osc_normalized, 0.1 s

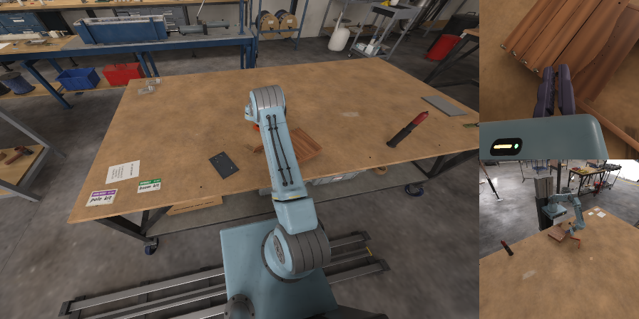R 587 -179 82, -44 -76 -47, -87 50 0, 6. Base. Camera 13 170 674, 60 -12 -79, -20 -98 0

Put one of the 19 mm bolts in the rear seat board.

[-0.004, -0.006, 0.002, 0.000, 0.000, 0.000, 1.00, 0.000, 0.000, 0.000]
